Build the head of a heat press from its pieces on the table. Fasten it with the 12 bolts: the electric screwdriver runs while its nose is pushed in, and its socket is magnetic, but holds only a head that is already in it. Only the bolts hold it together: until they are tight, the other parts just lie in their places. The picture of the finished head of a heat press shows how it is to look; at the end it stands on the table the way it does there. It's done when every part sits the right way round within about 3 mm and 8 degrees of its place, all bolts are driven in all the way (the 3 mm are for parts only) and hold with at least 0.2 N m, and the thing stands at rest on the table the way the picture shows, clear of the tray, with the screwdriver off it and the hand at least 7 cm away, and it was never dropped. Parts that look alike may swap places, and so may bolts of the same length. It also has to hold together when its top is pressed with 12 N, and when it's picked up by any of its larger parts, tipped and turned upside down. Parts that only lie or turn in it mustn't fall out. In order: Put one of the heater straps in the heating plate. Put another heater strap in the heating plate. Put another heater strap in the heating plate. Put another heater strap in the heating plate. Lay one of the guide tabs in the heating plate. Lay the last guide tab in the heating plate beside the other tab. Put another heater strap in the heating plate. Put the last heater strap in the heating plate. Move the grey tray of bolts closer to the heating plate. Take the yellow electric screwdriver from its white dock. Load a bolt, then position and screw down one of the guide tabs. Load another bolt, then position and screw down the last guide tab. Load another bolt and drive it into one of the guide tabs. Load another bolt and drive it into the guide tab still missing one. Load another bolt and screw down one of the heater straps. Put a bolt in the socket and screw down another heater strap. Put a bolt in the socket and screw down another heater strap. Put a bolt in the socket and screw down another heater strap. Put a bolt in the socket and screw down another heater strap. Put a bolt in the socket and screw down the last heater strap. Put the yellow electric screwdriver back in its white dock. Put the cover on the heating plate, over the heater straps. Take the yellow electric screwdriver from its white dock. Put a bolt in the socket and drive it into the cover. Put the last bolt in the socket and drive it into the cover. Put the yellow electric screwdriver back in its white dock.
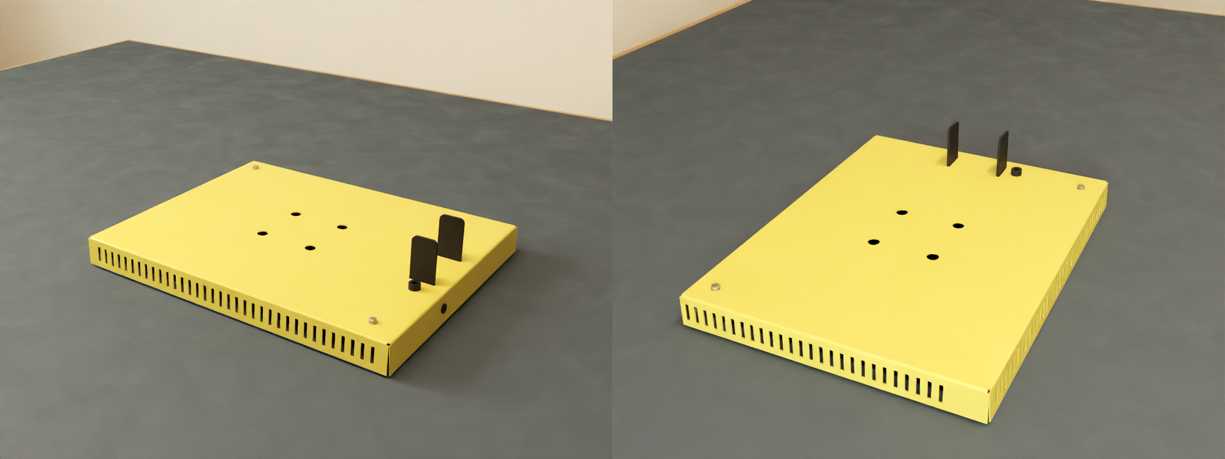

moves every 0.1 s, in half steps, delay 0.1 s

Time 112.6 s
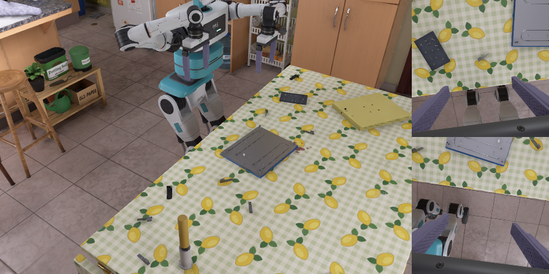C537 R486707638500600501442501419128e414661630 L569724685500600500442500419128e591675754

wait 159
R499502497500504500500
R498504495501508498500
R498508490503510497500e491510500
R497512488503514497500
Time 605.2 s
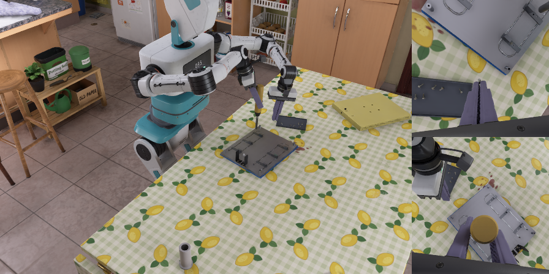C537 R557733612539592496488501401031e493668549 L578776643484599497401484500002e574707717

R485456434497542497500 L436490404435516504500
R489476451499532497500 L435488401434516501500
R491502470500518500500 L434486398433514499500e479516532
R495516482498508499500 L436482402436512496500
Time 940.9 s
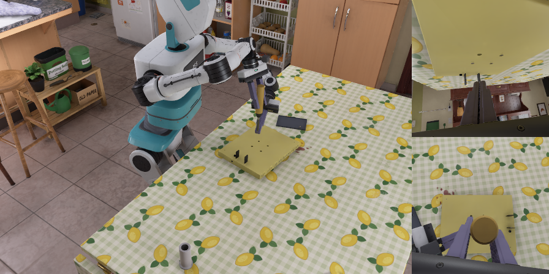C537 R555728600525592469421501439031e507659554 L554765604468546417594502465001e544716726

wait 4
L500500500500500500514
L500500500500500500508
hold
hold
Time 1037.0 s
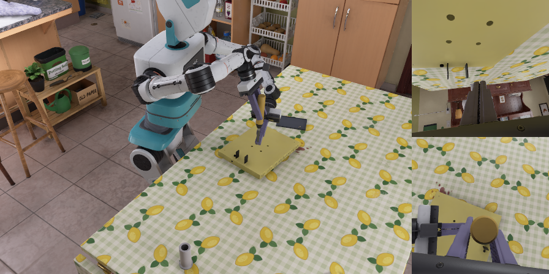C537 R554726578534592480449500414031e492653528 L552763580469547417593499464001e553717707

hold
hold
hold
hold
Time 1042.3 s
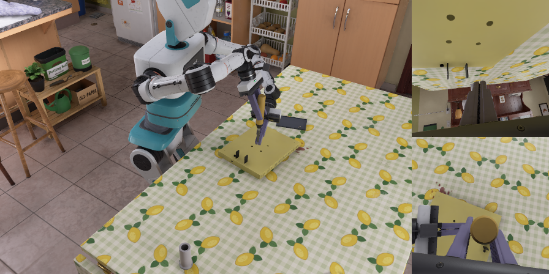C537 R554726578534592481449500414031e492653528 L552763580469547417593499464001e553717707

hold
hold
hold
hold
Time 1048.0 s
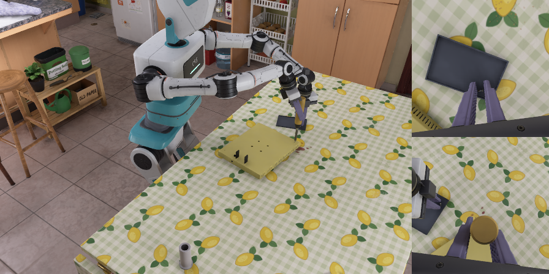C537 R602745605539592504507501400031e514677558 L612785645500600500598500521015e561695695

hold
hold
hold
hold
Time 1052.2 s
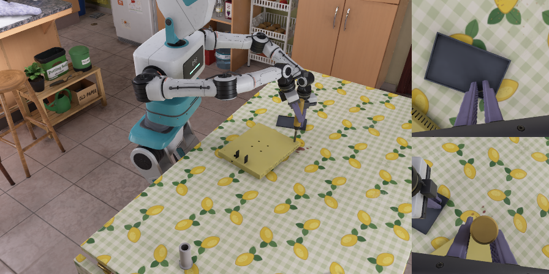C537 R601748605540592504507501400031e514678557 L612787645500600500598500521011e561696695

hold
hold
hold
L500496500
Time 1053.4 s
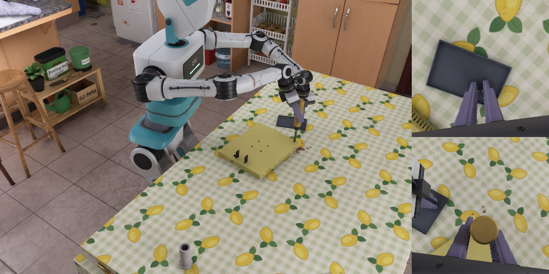C537 R601748605540592504507501400031e514678557 L611787648501600500597499522023e561696699

hold
hold
L504504500
hold
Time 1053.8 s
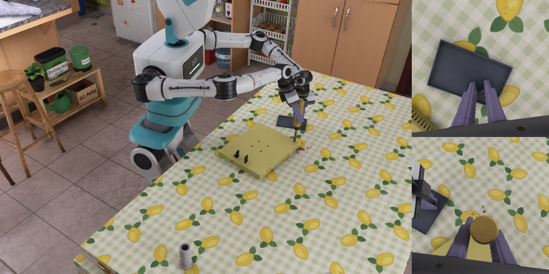C537 R601748605540592504507501400031e514679557 L611787648500600500597500522017e561696699

R500512500
hold
hold
R503512499
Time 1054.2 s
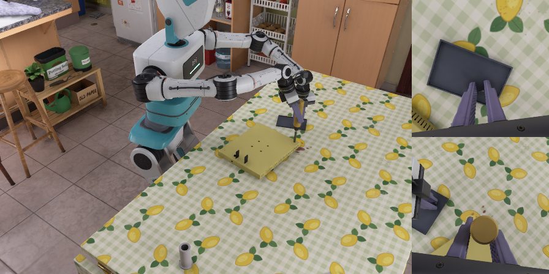C537 R601749605540592504507501400031e514679557 L611787648500600500597500522017e561696698

hold
hold
hold
hold
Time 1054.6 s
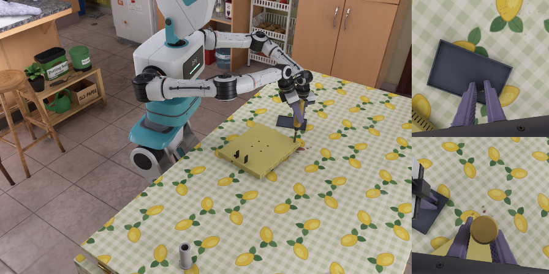C537 R601749605539592504507501400031e514679557 L611787648500600500597500522017e561696698

hold
R501512498498500499500
hold
hold
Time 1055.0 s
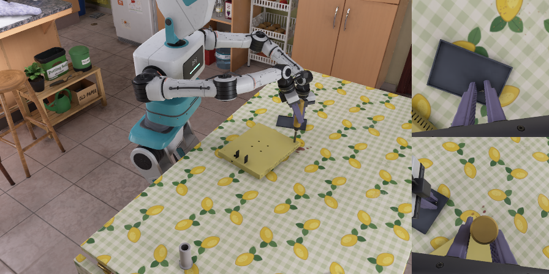C537 R601749605540592504508501400031e514679557 L611787648500600500597500522017e561696698

hold
hold
hold
hold
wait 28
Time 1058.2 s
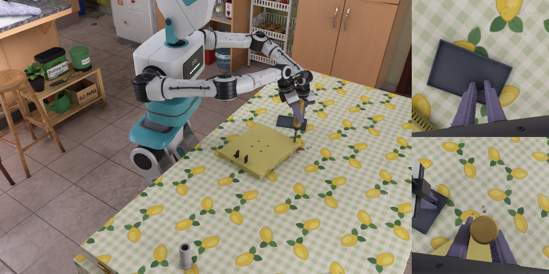C537 R601749605540592504508501400031e514679557 L611787648500600500597500522017e561696698

hold
hold
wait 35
R501508498 L502502501
R501494498 L502488501500502500500
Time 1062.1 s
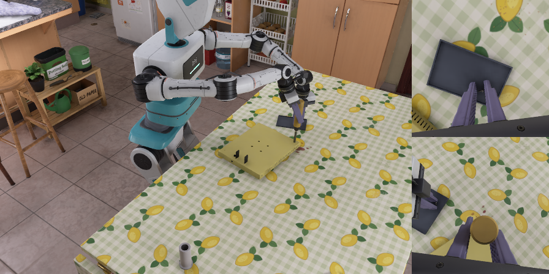C537 R601749605540592504508501400031e514679557 L611787648500600500597500522017e561696698

R500474496 L500472500499506502503
R487454485 L497470497498520504500
R468436475 L495480496498538505497
R447448466 L495486496494554508500
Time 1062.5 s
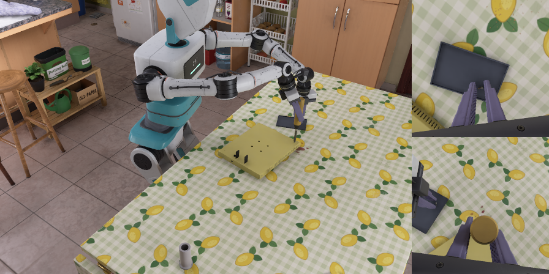C537 R600744604540592503508500400031e513675555 L611783648499600499599501515016e561694699

R433464455 L496488494491566509492e503498488
R424472449 L494490493491570509500
R420472445 L494488493490572509500
R420472445 L494490495487572510500
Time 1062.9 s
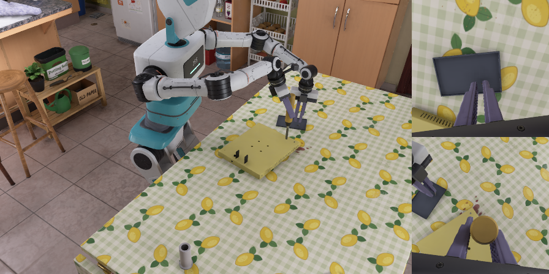C537 R586735595541591503508500400031e506667538 L610780646491600496595507469011e561694697

R421470447 L496490494485572509500
R418468448 L496490494483570508500
R417464446 L495490496482568505497
R419468446 L494504495485556504500e502504481
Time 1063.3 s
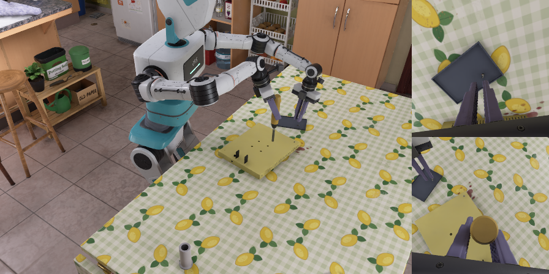C537 R568729583540591503508500400031e493662522 L609778645481598493564507424011e561696693

R425472451 L495520496488540503500
R444480460e443492461 L499532497493524501500
R463486470 L500538500497510501500
R481494485 L500526500
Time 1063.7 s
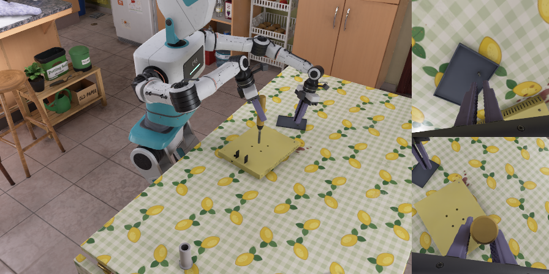C537 R553723573540591503508500400031e479660511 L608781644476597491537501407011e562699689

R494496495500500500500
hold
hold
L500500500
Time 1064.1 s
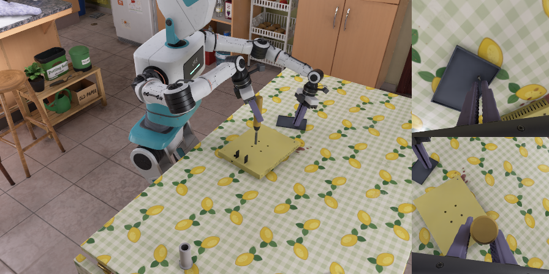C537 R550722571540592503508500400031e476660509 L608784644475596491536500407007e561701687

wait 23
L500502500
L500508500
L500512500
L500510500
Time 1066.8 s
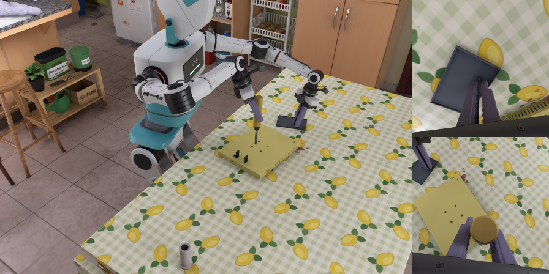C537 R550722571540592503508500400031e476660509 L608785644475597491536500407007e561701687

hold
L500502500
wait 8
L502502501500500500493
hold
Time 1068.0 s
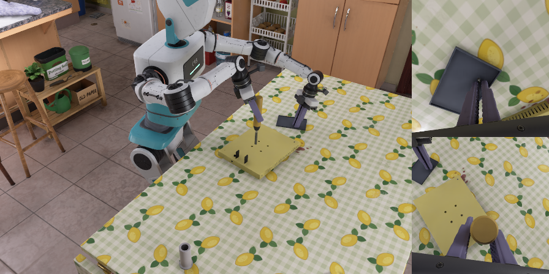C537 R550722571540592503508500400031e476660509 L608786644475597491536500407007e561702687

hold
hold
hold
L499502502
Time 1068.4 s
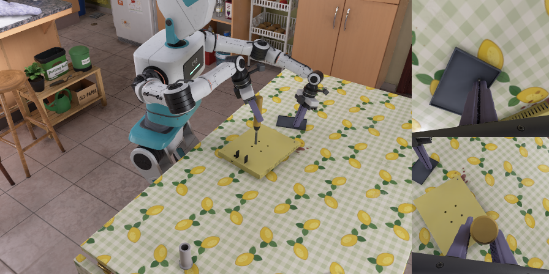C537 R550722571540592503508500400031e476660509 L608786644475597491536500407002e561702686

L499500502
L499496502
L500490500
R500498500 L500484500
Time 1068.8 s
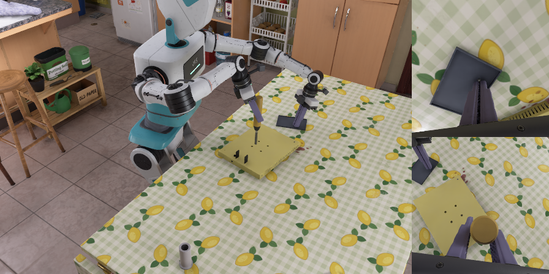C537 R550722571540592503508500400031e476660509 L608786645475597491536501407002e561702687

L500482500
L501488498
hold
hold
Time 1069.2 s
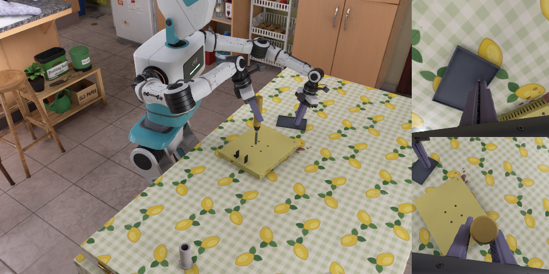C537 R550722571540592503508500400031e476660509 L608783644475597491536500407002e561700688

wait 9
R501498503 L498496499
R504498515 L496482498498504499500
R508498527 L492466492495508498500
R512502538 L476468476484520493500
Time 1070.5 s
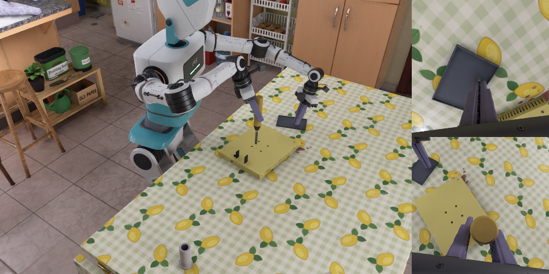C537 R551722572540592503508500400031e477660510 L608781644476597491535500406002e561699689

R514506541 L456478456471532487500e488488576
R511516529 L443486442461542480500
R504522515 L433490433457550474500
R500514504 L430492427457552468500
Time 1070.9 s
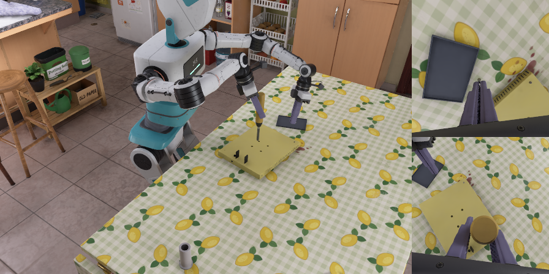C537 R553724579540592503508500400031e484659515 L601776637481596480517483403002e559697703

L431490423459552464500
L431488423460550462500e476512544
L430490425461548459500
L429494429466546454500
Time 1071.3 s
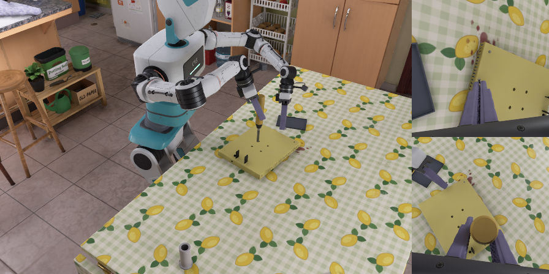C537 R554726580540592503508500400031e484660515 L584774619493588453466454418002e554700716

L427496428467542450500
L427494428469540447500
L428490431470538445500
L430488432472536444500e479562497
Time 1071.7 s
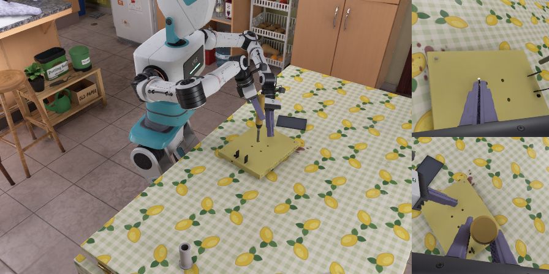C537 R554726580540592503508500400031e485660515 L568773604505574433426458448002e550705721

L435488430475532443500
L446484430479524445500
L457478430481518450500
L474478445489512466500
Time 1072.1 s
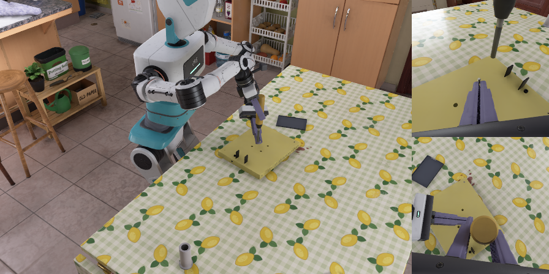C537 R554726580540592503508500400031e484660515 L553770589514556418404487475002e546720718

L495480463496504485500
L502488481
L502496495
hold
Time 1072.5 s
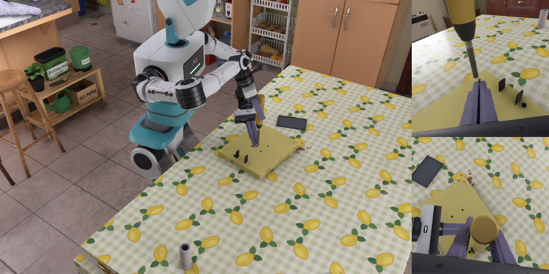C537 R554726580540592503508500400031e485660515 L550766580518549415402500480002e545727712

hold
hold
L500500500
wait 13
L502498501
L505496502
L506492505
L503492503
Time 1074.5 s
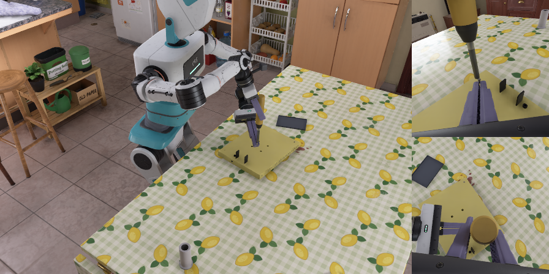C537 R554726580540592503508500400031e484660515 L550766580518549415402500480002e545726712

R498498499500510500500 L499492502
R499498497500532500500 L500490500
R499498497500552500500 L502490501
R500498496500558500500e527474543
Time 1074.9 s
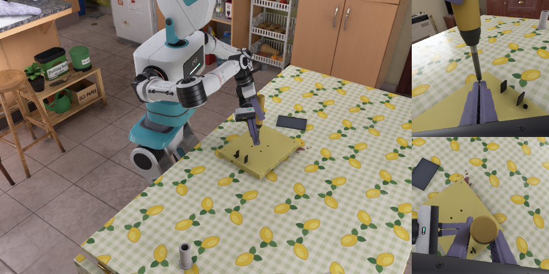C537 R554726580540592499497500400031e486659517 L551764580518549415402500480002e545725712

R499500493500558500500
R497500492500560500500
R496502494500560500500 L500496500498500499500
R495502496500558500500
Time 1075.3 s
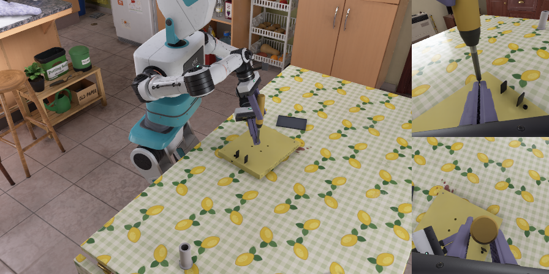C537 R554726578536592482453501412031e492654526 L551763580517549415402500480002e546725712

R495502496500558500500
R494502495500560500500
R495500496500560500500e523492543
R495500498500558500500
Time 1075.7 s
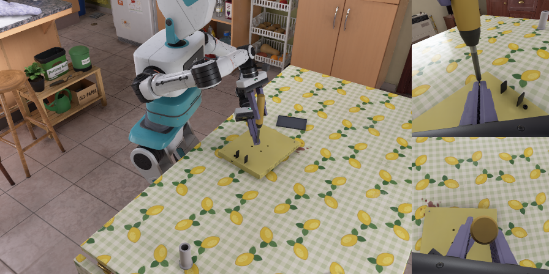C537 R553726577524592468419501441031e498652535 L551763580518549415402500480002e546725712

R495502498500548500500
R496502498500526500500
L499500502
hold
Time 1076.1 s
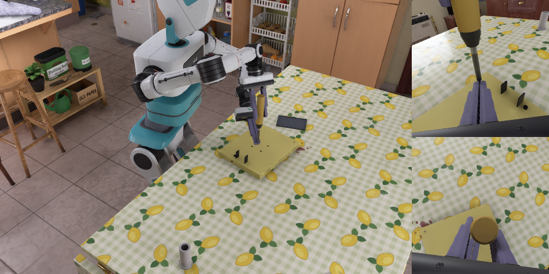C537 R552726577513592463404502471031e501652541 L551763580518549414402500480001e546725713

hold
hold
hold
hold
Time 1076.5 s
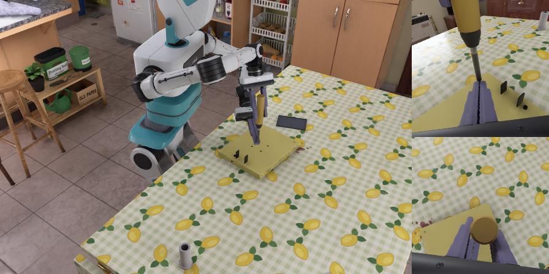C537 R552726576513592463404502472031e501652541 L551763580518549414402500480001e545725713

R500498500499496502500
R502500501497480501500
R501500503497462501500
R502498501498454499500
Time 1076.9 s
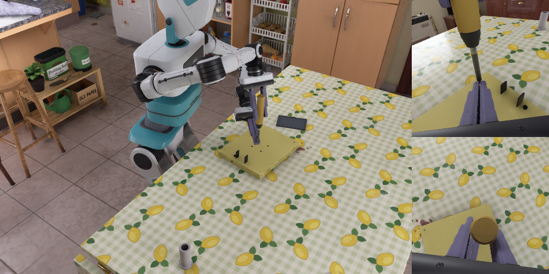C537 R552726577515592463406501466031e501652540 L551763580518549414402500480002e545725713

R504498502499452502500
R504498502499454502500
R503500503497458501500
R501498503498472499500
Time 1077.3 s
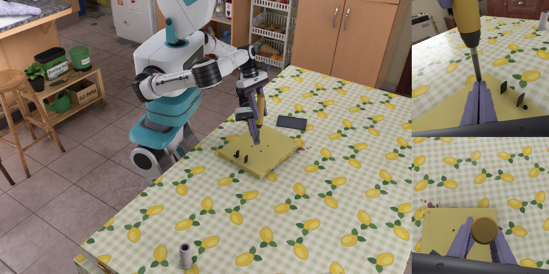C537 R553726577527592471424501435031e497652533 L551763580518549414402500480001e545725713

R500498500
hold
hold
hold
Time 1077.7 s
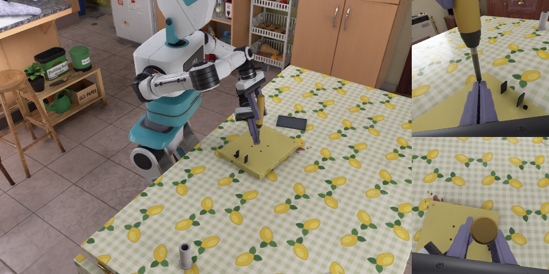C537 R553726578531591474433501426031e496653531 L551763580518549414402500480002e545725713

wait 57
L500500500500500500514
L500500500500500500508
hold
hold
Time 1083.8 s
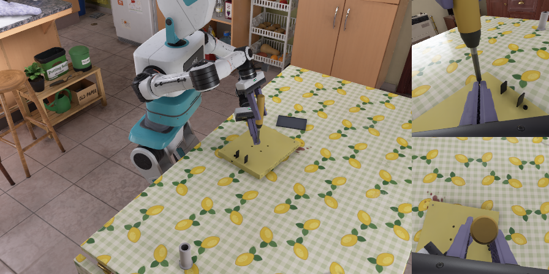C537 R553726578531591474433501426031e496653531 L551763580518549414402500480010e545725713

L499504506
L496514518
L495522537506500501500
L500524559518500504500
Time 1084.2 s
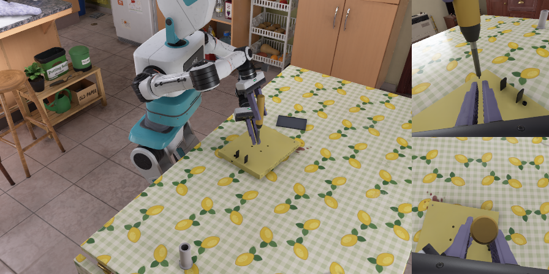C537 R553726578531591473433501426031e496653531 L550765583518549415402500480009e544725714

L511518579528500506500
L520510594538502508500
L525502601546502510500
L525500601548500510500e515416520
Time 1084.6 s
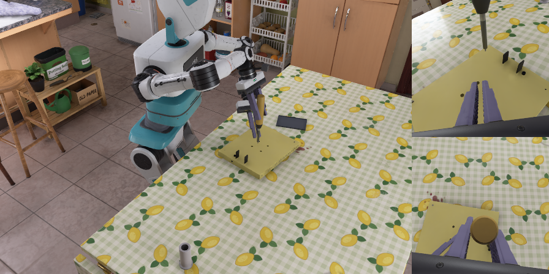C537 R553726578531591473433501426031e496653531 L554768601515568428402501480009e546713723

L524500603547500512500
L527498606547500512500
L529496607548500510500
L528490604548502510500
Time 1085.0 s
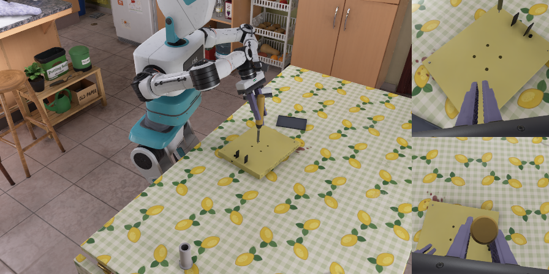C537 R553726578531591473433501426031e496652531 L560768624509589456402500480009e548698727

L524488603548502510500
L522490597546500510500
L521492586540500509500
L516492566530500507500
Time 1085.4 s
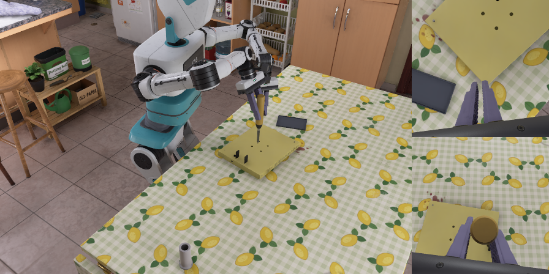C537 R553726578531591473433501426031e496652531 L565766645503599488402500480009e549692727

L512494542520500504500
L504496519
L502500505504500500500
L500500500
